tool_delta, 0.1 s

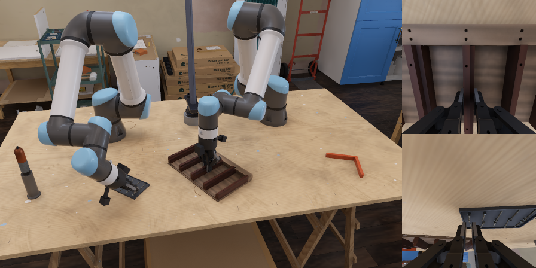R -246 811 919, 34 80 49, -82 0 57, 10. L 35 814 1061, 0 100 -1, 66 -1 -75, 15. Camera 1615, 1 53 85, 100 -1 0

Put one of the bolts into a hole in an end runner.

R500500500500500500501 L501500503500500500485
